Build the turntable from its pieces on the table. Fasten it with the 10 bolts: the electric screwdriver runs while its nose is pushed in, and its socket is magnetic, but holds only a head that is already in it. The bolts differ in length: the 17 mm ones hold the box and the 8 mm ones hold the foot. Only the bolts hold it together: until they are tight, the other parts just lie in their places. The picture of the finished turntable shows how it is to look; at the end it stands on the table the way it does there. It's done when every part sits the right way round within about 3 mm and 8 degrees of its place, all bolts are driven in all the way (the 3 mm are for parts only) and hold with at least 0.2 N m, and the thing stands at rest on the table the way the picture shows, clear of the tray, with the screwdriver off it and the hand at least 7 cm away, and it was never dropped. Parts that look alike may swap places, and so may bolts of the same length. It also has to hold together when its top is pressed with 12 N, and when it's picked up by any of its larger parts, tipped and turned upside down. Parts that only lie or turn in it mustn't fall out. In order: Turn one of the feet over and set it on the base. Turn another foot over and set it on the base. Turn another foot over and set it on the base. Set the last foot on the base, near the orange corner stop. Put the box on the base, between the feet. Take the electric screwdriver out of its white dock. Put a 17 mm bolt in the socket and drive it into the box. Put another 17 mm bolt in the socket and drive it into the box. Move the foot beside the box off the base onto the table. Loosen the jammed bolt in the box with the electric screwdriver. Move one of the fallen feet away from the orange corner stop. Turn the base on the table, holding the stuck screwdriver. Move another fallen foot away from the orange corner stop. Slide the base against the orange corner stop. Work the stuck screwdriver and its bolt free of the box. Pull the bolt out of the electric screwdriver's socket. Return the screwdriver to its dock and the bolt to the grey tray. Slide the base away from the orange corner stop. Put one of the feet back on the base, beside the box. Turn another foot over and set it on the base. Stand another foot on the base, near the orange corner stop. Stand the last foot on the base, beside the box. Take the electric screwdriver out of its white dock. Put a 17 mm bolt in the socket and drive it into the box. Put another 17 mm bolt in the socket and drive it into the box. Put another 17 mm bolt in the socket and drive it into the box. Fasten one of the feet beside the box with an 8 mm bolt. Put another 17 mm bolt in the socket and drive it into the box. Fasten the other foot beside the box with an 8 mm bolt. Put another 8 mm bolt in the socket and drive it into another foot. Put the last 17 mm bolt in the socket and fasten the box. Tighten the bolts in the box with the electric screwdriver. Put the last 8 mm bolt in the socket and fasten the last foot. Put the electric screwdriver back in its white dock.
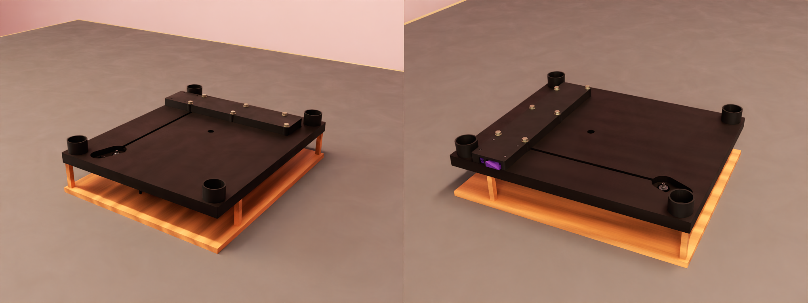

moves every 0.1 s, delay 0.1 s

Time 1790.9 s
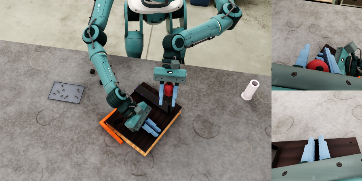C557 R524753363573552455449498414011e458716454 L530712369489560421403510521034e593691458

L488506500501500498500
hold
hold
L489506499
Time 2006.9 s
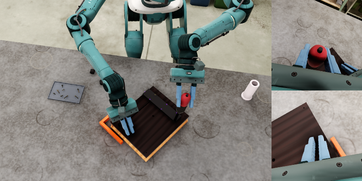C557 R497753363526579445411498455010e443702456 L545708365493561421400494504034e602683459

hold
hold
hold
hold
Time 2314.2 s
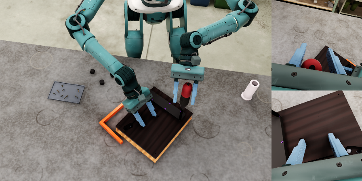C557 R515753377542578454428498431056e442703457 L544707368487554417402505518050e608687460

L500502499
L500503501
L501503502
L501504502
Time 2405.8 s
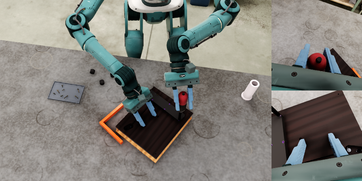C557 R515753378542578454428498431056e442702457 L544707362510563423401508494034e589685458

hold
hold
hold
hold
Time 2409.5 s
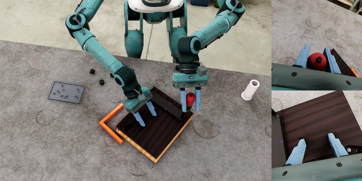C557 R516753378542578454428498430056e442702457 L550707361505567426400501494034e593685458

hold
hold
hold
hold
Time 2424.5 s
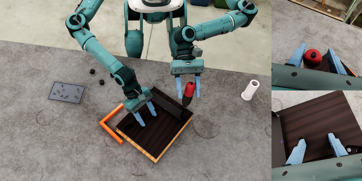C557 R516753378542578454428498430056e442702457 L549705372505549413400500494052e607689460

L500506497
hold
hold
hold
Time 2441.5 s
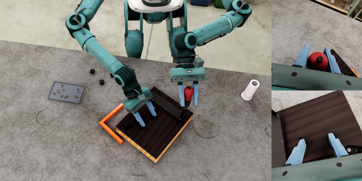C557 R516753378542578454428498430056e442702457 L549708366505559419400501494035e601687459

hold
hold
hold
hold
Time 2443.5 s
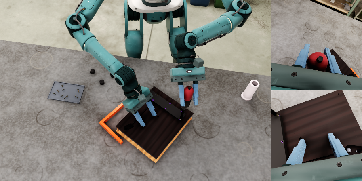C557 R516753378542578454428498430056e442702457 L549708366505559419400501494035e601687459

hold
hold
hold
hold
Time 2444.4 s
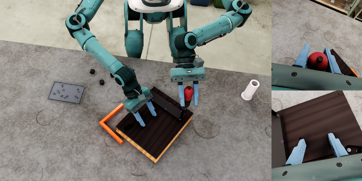C557 R516753378542578454428498430056e442702457 L549708366505559419400501494035e601687459

hold
hold
hold
hold
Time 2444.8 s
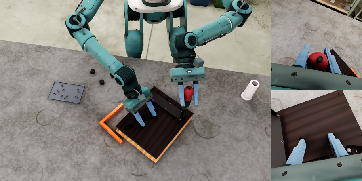C557 R516753378542578454428498430056e442702457 L549708366505559419400501494035e601687459

L499499498
L499497497
L499492497
L499489499
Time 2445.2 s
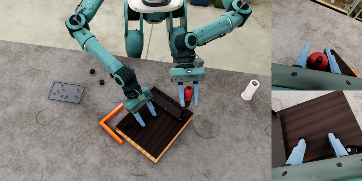C557 R516753378542578454428498430056e442702457 L549706366505558419400500494035e601686459

L500488499501500500500
L500485498
L501487498
L500494499
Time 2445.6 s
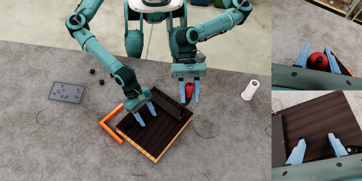C557 R516753378542578454428498430056e442702457 L549700366504559419400499494035e600683459

hold
hold
hold
hold
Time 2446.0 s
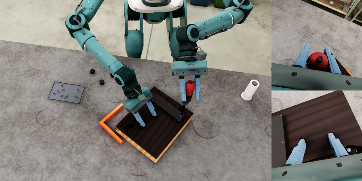C557 R516753378542578454428498430056e442702457 L549699366504559419400499494035e600683459

hold
hold
hold
hold
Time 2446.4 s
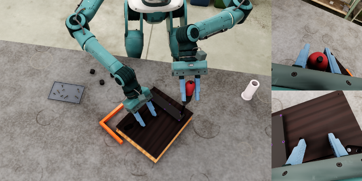C557 R516753378542578454428498430056e442702457 L549699366504559419400499494035e600683459

hold
hold
hold
hold
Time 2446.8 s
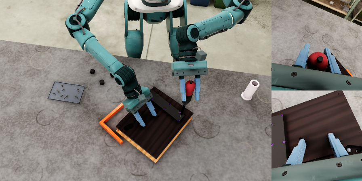C557 R516753378542578454428498430056e442702457 L549699366504559419400499494035e600683459

hold
hold
hold
hold
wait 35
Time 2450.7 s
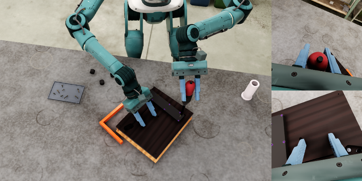C557 R516753378542578454428498430056e442702457 L549699366504559419400499494035e600683459

hold
hold
hold
hold
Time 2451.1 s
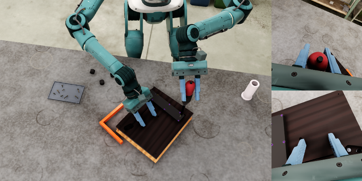C557 R516753378542578454428498430056e442702457 L549699366504559419400499494035e600683459

hold
hold
hold
hold
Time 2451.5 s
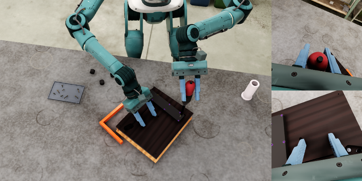C557 R516753378542578454428498430056e442702457 L549699366504559419400499494035e600683459

hold
hold
hold
hold
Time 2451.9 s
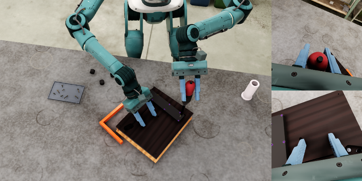C557 R516753378542578454428498430056e442702457 L549699366504559419400499494035e600683459

hold
hold
hold
hold
hold
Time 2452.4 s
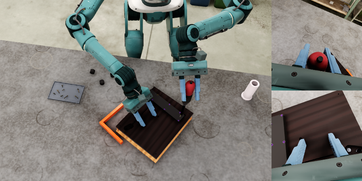C557 R516753378542578454428498430056e442702457 L549699366504559419400499494035e600683459

hold
hold
hold
hold
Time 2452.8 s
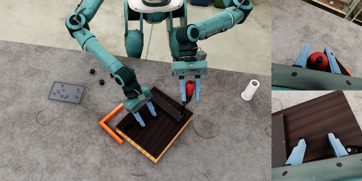C557 R516753378542578454428498430056e442702457 L549699366504559419400499494035e600683459

hold
hold
hold
hold
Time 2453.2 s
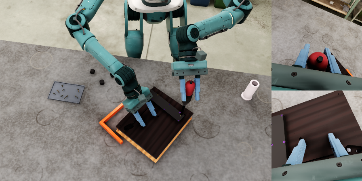C557 R516753378542578454428498430056e442702457 L549699366504559419400499494035e600683459

hold
hold
hold
hold
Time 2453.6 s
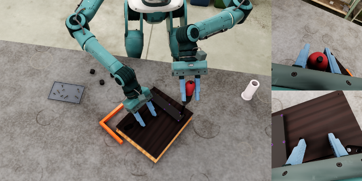C557 R516753378542578454428498430056e442702457 L549699366504559419400499494035e600683459

hold
hold
hold
hold
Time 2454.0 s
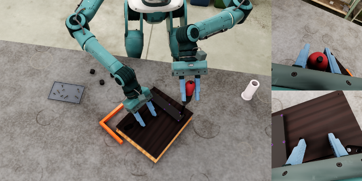C557 R516753378542578454428498430056e442702457 L549699366504559419400499494035e600683459

hold
hold
hold
hold
hold
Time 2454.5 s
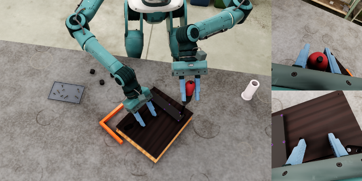C557 R516753378542578454428498430056e442702457 L549699366504559419400499494035e600683459

hold
hold
hold
hold
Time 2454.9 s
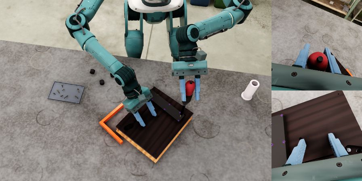C557 R516753378542578454428498430056e442702457 L549699366504559419400499494035e600683459

hold
hold
hold
hold
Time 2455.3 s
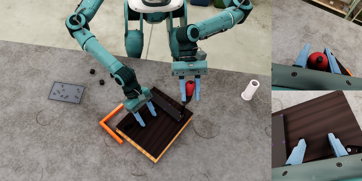C557 R516753378542578454428498430056e442702457 L549699366504559419400499494035e600683459

hold
hold
hold
hold
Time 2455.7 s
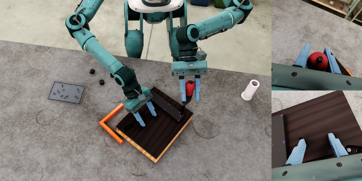C557 R516753378542578454428498430056e442702457 L549699366504559419400499494035e600683459

hold
hold
hold
hold
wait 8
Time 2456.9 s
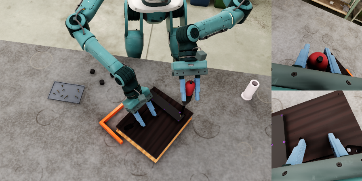C557 R516753378542578454428498430056e442702457 L549699366504559419400499494035e600683459

hold
hold
hold
hold
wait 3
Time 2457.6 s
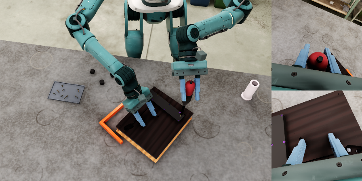C557 R516753378542578454428498430056e442702457 L549699366504559419400499494035e600683459

hold
hold
hold
hold
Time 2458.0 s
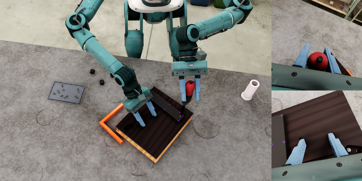C557 R516753378542578454428498430056e442702457 L549699366504559419400499494035e600683459

hold
hold
hold
hold
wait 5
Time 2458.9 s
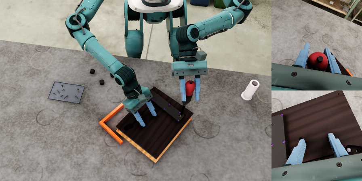C557 R516753378542578454428498430056e442702457 L549699366504559419400499494035e600683459

hold
hold
hold
hold
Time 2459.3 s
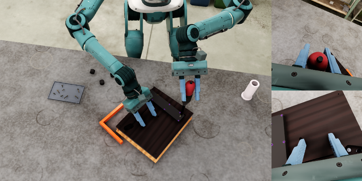C557 R516753378542578454428498430056e442702457 L549699366504559419400499494035e600683459

hold
hold
hold
R498513501 L497495499501502500500
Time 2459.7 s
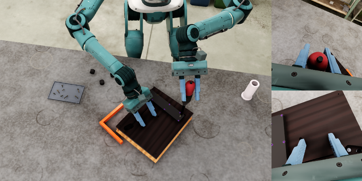C557 R516753378542578454428498430056e442702457 L549699366504559419400499494035e600683459

R498504500 L491486500501504500500
R499494500 L477482504500510500500
R500483501501500501464 L460484510500518500500
R502474502498499497500 L452485514500523500500
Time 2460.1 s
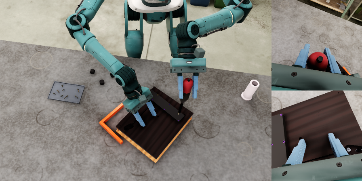C557 R515751378541580456428498430056e443700456 L541694367495559420400499506035e598680459

R501475504496497493500 L452486514500524500500
R501480507492493488500 L460488511500520500500
R501485511488490482500 L471491508500514500500
R500488513485488478500 L483494505500508500500
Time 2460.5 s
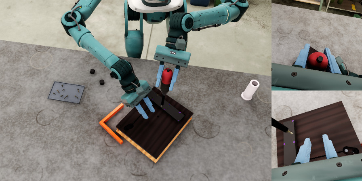C557 R516741380554569452434501425021e434702462 L522688372470559425407499537035e593679459

R500487513484488477500 L493497502
R500488513484488477500 L499499500500501500500
R499488513484488477500
R497490512487490480500
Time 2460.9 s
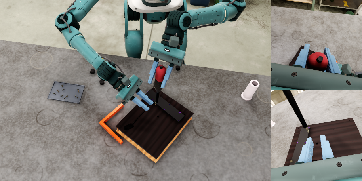C557 R516737385579539452447502415020e428713470 L518687373466559427409499542035e593678459

R497492509490493485500
R499495505494496491500
R500499502
hold
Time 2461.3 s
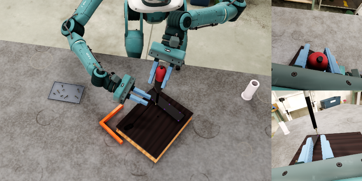C557 R514733389589512457457500410020e431727477 L518687373466559427409499542035e593678459

hold
hold
hold
hold
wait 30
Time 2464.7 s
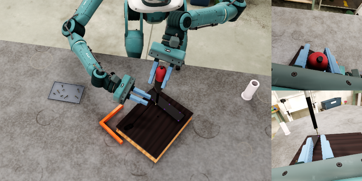C557 R514734389590512457457500410020e431727477 L518687373466559427409499542035e593679459

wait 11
R503500499499500500494
R510501495
R514501492
R514501493
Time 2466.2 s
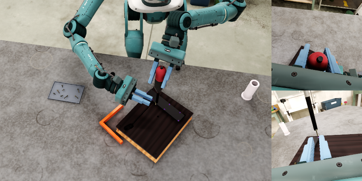C557 R518734387590512457457499410014e434728475 L518687373466559427409499542035e593679459

R511501495
R509501496
R506500497
hold
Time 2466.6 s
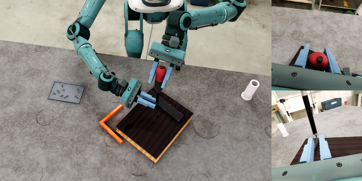C557 R522734385590512457457499410014e437728472 L518687373466559427409499542035e593679459

hold
R500500500500500500486
hold
hold
hold
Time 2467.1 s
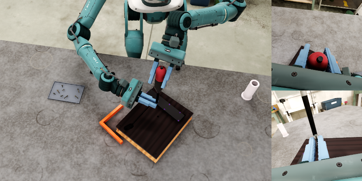C557 R522734385590512457457499410003e437728472 L519687373466560427409499542035e593678459

hold
L500499501
hold
hold
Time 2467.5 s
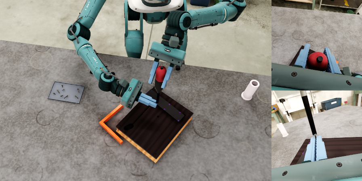C557 R522734385589512457457499410002e437728472 L519687373467560427409500542034e593678459

hold
hold
L499499500500500502500
hold
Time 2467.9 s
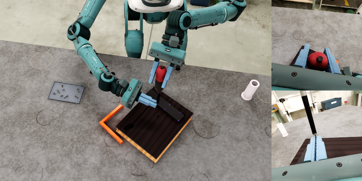C557 R522735385589512457457499410002e437728472 L519687373467560427409501542035e593678459

hold
hold
hold
L499498501
